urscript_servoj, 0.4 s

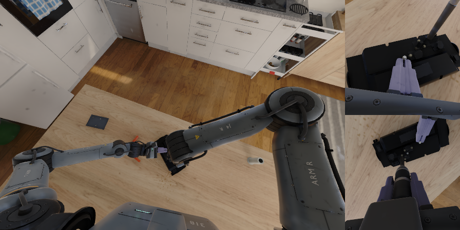R joints 92 5 -111 126 -71 -10 88, 248 -8 217, -1 1 -100, 85 52 0, 30. L joints 21 56 -80 113 -13 -8 -151, 275 74 66, 17 -74 -65, -97 -23 0, 2. Torso joints 669. Base. Head 10 68. Camera 216 10 857, 37 7 -93, 18 -98 0
servoj([1.6141, 0.0892, -1.9345, 2.2062, -1.2377, -0.1728, 1.5314]) # right
rq_move(173) # right
servoj([0.3624, 0.9803, -1.3949, 1.9698, -0.2337, -0.1366, -2.6386]) # left
rq_move(250) # left
set_torso([0.669])
set_base([0.000, 0.000, 0.0000])
set_head([0.1762, 1.1855])

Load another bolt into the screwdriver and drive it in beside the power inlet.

servoj([1.6567, 0.0799, -1.9428, 2.2352, -1.2127, -0.1516, 1.6072]) # right
rq_move(252) # right
servoj([0.3563, 0.9769, -1.3890, 1.9698, -0.2407, -0.1482, -2.6362]) # left
rq_move(246) # left
set_torso([0.670])
set_head([0.1792, 1.1857])
